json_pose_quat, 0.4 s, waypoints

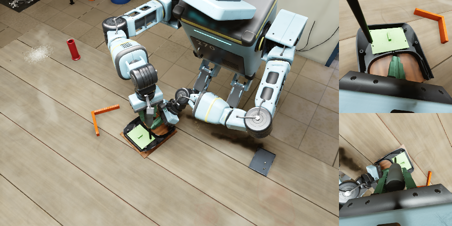R 562 -45 205, 1 0 -100, 87 -49 0, 37. L 498 -78 26, 57 -43 -70, -60 -80 0, 0. Base. Camera 1036 376 1062, -49 -34 -80, -56 83 -1
{"right": {"position": [0.562, -0.045, 0.205], "rotation": [0.000, 0.863, 0.505, 0.004], "gripper": 0.037}, "left": {"position": [0.498, -0.078, 0.026], "rotation": [0.122, 0.875, -0.293, 0.365], "gripper": 0.000}, "base": [0.000, 0.000, 0.000]}

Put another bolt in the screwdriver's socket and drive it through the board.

{"right": {"position": [0.562, -0.044, 0.196], "rotation": [0.001, 0.863, 0.506, 0.004], "gripper": 0.000}, "left": {"position": [0.497, -0.078, 0.018]}}
